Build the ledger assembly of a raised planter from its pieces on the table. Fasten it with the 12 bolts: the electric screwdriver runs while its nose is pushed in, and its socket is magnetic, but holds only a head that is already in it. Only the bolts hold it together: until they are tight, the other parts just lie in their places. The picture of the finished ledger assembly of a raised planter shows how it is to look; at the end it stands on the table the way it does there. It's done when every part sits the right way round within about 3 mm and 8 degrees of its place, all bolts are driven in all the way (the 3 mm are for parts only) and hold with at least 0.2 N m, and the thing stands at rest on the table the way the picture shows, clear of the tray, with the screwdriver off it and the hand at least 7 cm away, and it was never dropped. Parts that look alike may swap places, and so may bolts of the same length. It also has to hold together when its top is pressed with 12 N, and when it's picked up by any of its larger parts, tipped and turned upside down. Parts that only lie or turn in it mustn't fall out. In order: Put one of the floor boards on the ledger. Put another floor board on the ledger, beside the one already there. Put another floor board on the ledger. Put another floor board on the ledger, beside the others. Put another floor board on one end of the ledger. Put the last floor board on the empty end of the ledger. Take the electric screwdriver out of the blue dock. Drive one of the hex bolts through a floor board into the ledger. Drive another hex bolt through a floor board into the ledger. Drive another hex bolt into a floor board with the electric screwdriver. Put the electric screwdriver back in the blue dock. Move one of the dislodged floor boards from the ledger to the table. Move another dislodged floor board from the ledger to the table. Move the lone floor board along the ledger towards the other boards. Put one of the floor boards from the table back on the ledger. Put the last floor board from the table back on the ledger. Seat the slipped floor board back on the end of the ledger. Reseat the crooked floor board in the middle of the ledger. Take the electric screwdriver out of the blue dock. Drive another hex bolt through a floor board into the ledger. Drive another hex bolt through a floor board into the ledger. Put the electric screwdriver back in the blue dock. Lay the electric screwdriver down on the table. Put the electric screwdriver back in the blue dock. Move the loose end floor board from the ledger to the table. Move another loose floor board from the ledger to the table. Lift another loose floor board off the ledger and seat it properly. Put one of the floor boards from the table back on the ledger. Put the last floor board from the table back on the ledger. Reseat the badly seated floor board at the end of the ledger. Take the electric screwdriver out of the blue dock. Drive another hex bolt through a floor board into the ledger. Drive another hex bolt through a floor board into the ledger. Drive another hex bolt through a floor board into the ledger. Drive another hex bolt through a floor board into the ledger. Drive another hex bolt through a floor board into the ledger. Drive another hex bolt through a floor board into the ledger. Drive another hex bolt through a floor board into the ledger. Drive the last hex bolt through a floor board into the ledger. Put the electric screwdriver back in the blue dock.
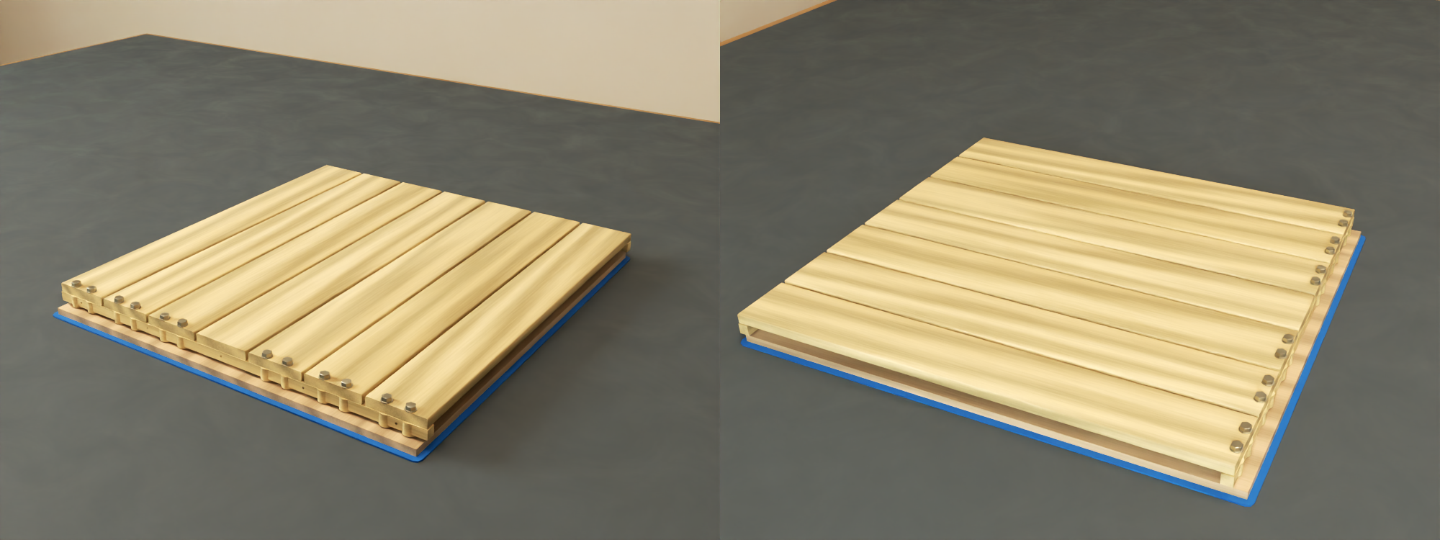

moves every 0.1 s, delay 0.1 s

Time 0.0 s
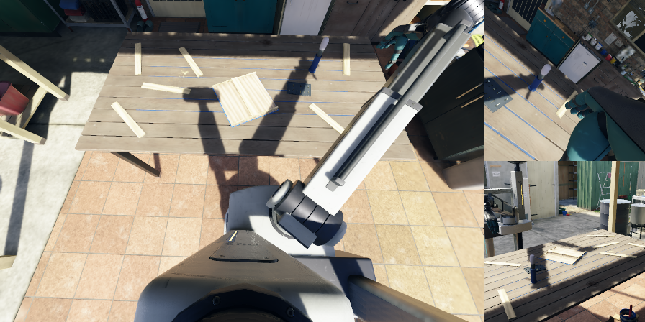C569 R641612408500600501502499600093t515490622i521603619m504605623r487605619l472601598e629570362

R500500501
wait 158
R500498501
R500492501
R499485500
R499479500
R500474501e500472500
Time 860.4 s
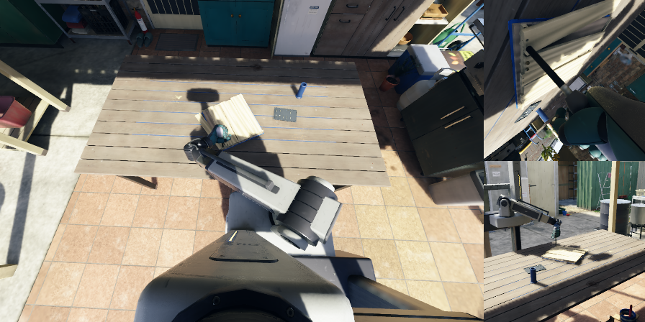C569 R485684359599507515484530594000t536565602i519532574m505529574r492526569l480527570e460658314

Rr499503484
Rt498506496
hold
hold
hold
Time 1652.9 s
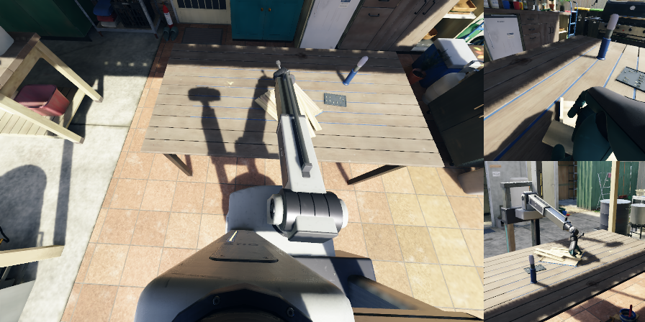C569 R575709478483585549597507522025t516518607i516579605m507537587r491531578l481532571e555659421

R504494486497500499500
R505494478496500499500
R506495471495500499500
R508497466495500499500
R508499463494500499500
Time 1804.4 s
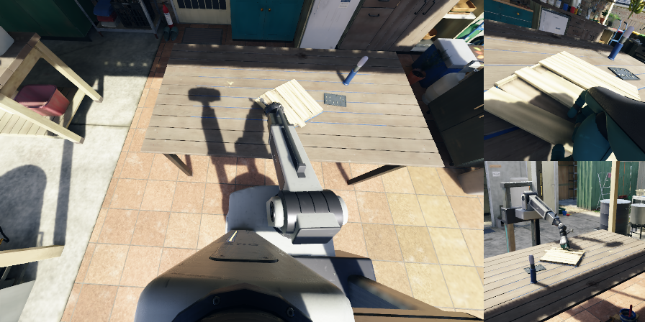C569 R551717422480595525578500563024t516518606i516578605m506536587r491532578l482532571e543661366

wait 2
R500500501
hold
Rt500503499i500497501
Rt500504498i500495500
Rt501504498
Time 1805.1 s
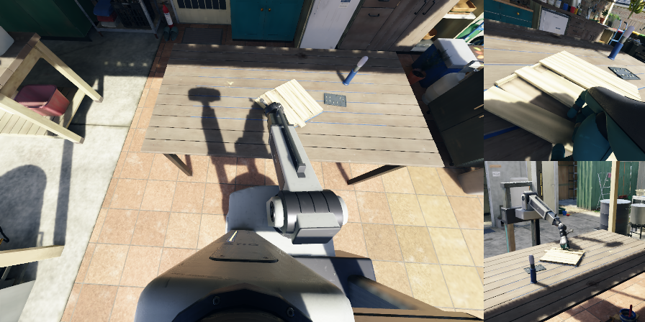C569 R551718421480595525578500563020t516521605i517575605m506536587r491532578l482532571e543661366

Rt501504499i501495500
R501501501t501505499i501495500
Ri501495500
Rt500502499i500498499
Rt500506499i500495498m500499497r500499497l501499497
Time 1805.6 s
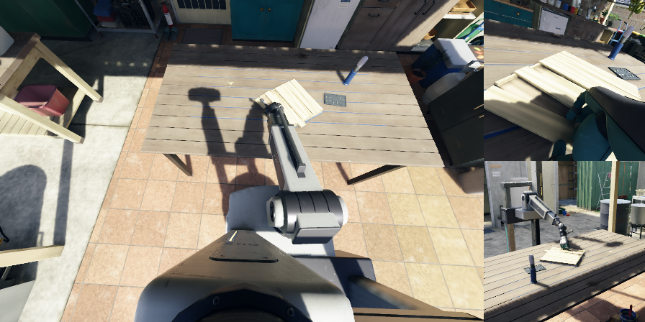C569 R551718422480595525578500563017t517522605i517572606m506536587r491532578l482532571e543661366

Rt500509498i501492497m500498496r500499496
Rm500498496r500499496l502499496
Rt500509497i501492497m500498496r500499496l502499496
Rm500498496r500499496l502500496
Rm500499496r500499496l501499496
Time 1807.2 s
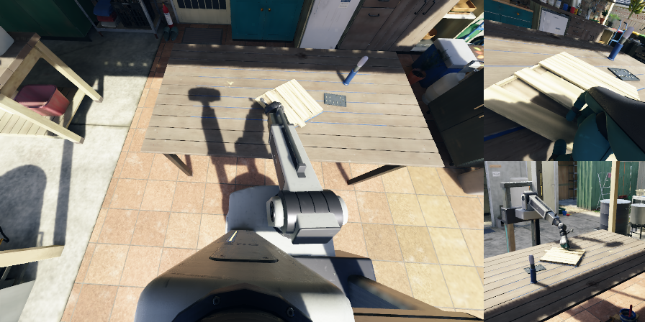C569 R552715422480595525578500563013t517523605i517571605m507533570r492529564l483531557e543659366

R500489501
R501487500
R501485499t500509497
R501485499
R501489500
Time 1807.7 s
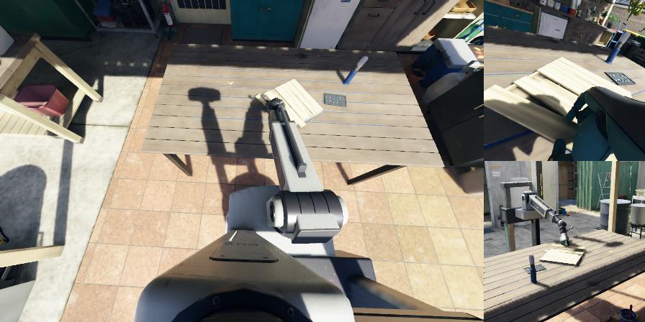C569 R552708421480595525578500563013t517523605i517571605m507533570r492529564l483531556e543653365

hold
hold
hold
hold
hold
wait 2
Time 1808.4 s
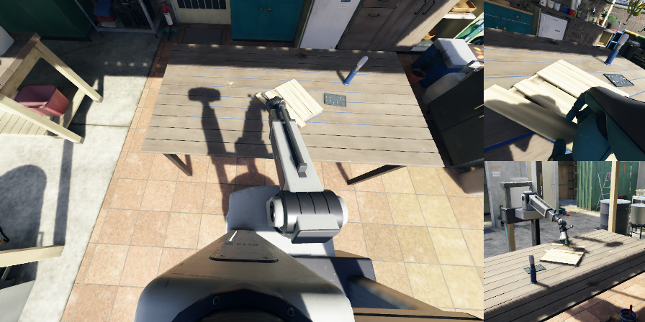C569 R552707421480595525578500563013t517523605i517571605m507533570r492529564l483531556e543652365

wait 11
R501498500
R502491501501501500500
R504487503502502500500t499509497
R507493506504506501500
R510503508506509501500
R508515507506507501500
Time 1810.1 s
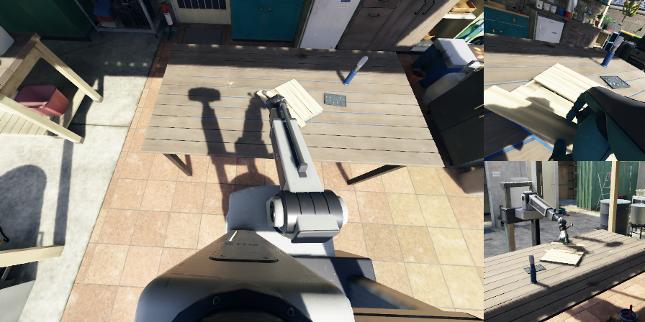C569 R554704424481593532583497556013t516524605i517571605m507533570r492529564l483531556e544651366

R504522504503504500500t501509497
R502519502501502500500
R501514501
R501507500
hold
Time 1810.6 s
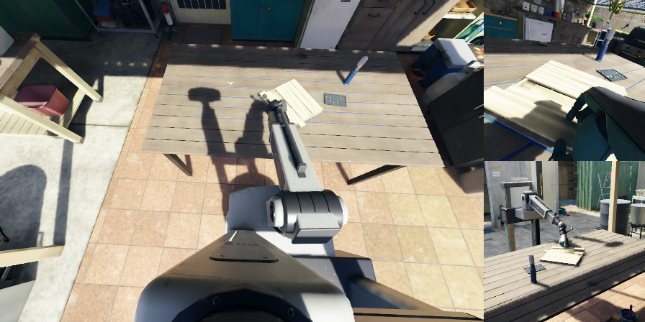C569 R555712425482592536585496553013t517524605i517571605m507533570r492529564l483531556e543659367

R500500500
hold
hold
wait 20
R501501501500500499500
R501502501
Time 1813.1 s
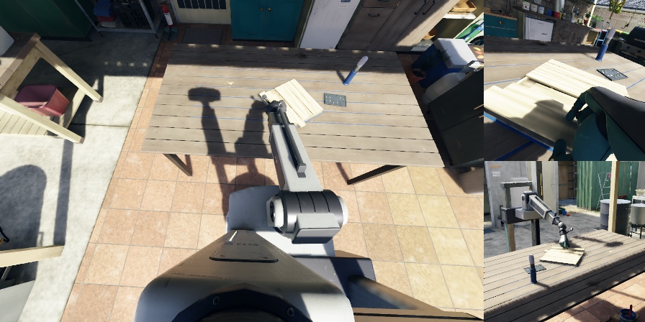C569 R555713425482592536585496553013t517524605i517571605m507533570r492529564l483531556e543659367

R500503501500501498500
R500503501500502498500
R500503501499502498500
R501503500499501498500
R501503499
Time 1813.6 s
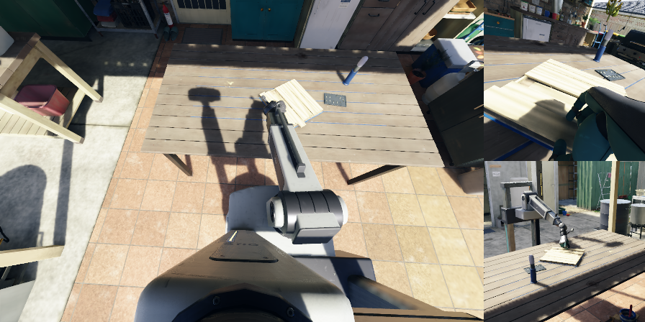C569 R555714425486593535586493551013t517524605i517571605m507533570r492529564l483531556e541661367

R500503499
R500503500500501500500
R500503501
R500503500
R501503500
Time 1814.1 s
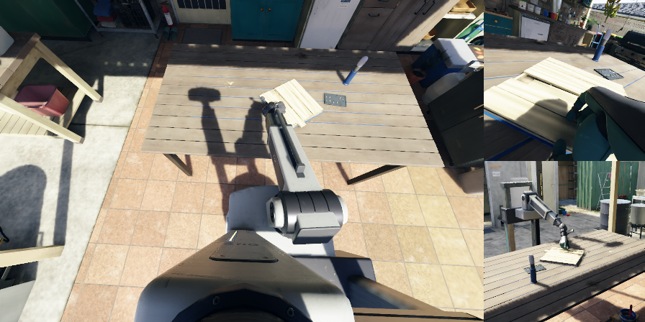C569 R555716424487593535586493550013t517524605i517571605m507533570r492529564l483531556e541662367

hold
Rt500508498i502491496
hold
hold
hold
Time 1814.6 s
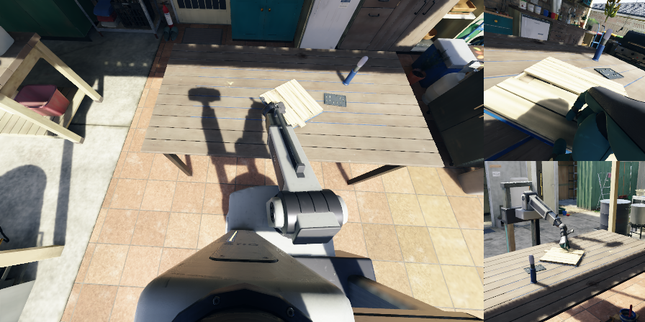C569 R555716424487593535586493550013t518524604i518571605m507533570r492529564l483531556e541662367

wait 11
Ri501490496
Rt499508498
hold
hold
Rt500505499i501494498
Rt500501500i500499500r500500499
Rt500499500i500501500r500499500
Rr499500500
Rt500498500i500502500r500501500
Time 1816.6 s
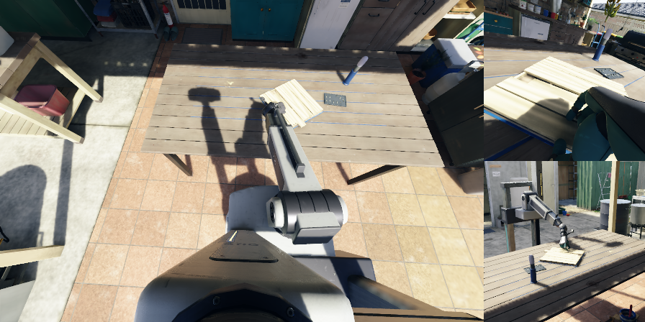C569 R555716424487593535586493550015t517523604i517572605m507533570r492529565l483531557e541663367

Rr500501500
Rt499496502i499505500r500500499
Rt499495502i499508500m500501507r500500503l500500502
Ri499508500m500501511r499501506l499500508
Ri499508501m500502511l499500507
Ri499507501m499502509l499501509
Ri499507501m499502506r500501503
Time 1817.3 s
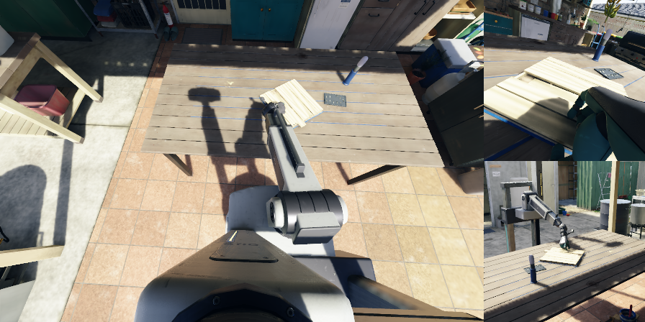C568 R549716428487593535585492551022t517518606i517576604m507534581r492530571l482530563e536663370

Ri499508502m500502504r500501503l500501505
R501498501i498508502r500501503l501501504
R501493501m500501502r500501503
R501486501i500500501m500500501
R501484501i501495500r500500502l500501502
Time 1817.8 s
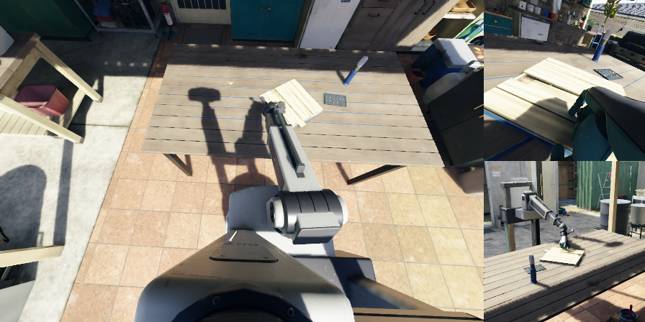C569 R555713424487593535586493551028t517518606i515584606m506536587r492532577l482531569e541660367

R501491501
hold
Ri500498499
R500500500
hold
hold
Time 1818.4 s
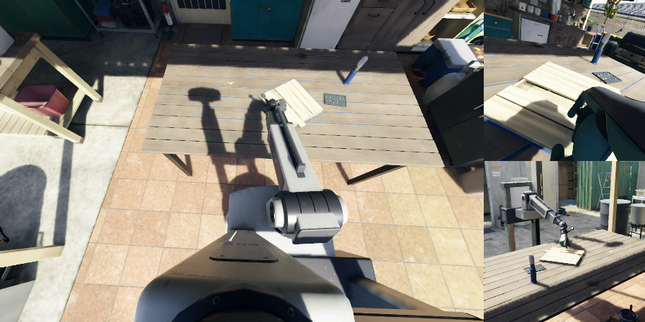C569 R555710424487593535586493550025t517518606i516578605m506536587r492531578l482532571e541658367

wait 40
R504499499t500503499i500497500
R510495496498500499500t500504498i500495500
R517493491497500499500t500504498
R523495487495500499500t500504498i500495500
R528497483494500498500t501505499i501495500
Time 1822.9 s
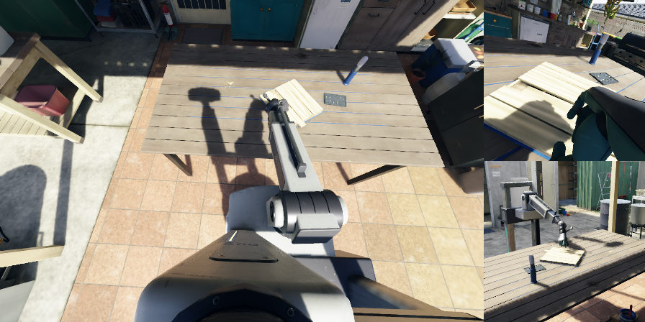C569 R562708420488594531586494551017t517522604i517573605m506536587r492531578l482532571e546655365

R533496479493500497500i501495500
R537496475492500497500t501504500i501495500
R539498473491500497500i500495500
R539500473491501497500t500502500i500495500
R538502473492501497500t500502500i500495499
